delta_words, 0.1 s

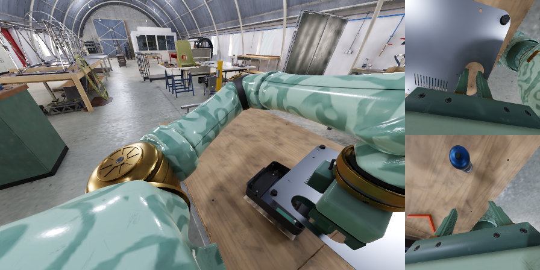R 431 332 -308, 0 100 0, -33 0 -94, 72. L 207 252 111, 13 99 10, -81 16 -57, 18. Base. Head 69 33. Camera 556, 0 55 83, 100 0 0

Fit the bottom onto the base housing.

R right 0 tipaway 0 L up 2 tipaway 1 tipright 1 open 22 B499509514
